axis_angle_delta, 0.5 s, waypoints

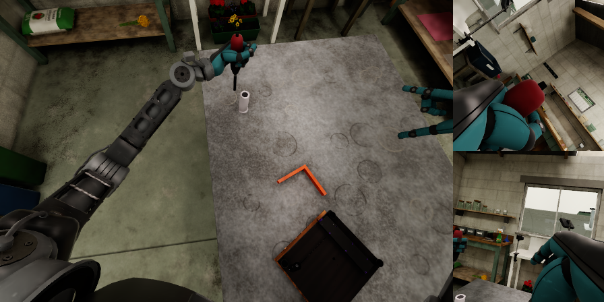R 609 -272 354, 15 69 -71, 72 42 56, 67, tips 15 -9 124, 16 101 125, 6 44 74, -10 40 66. L 659 118 329, 15 -99 4, -99 -15 -4, 0, tips 35 -61 104, 19 -35 71, 6 -34 70, -9 -30 63. Base. Camera 211 22 739, 33 14 -93, 40 -92 0

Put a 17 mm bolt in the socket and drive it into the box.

right position: 0.0 0.0 0.0; gripper: 6.7; thumb: 0.0 0.0 0.1; index: 0.0 0.2 0.0; middle: 0.0 0.0 0.1; ring: 0.0 0.0 0.0
left position: -10.7 4.2 2.2; rotation: -0.21 -0.35 -0.91 18.9; thumb: -0.1 -0.4 -0.2; index: 0.2 -1.1 -1.2; middle: 0.0 -0.8 -1.4; ring: 0.0 -1.0 -1.4
base: 0.0 0.0 0.0
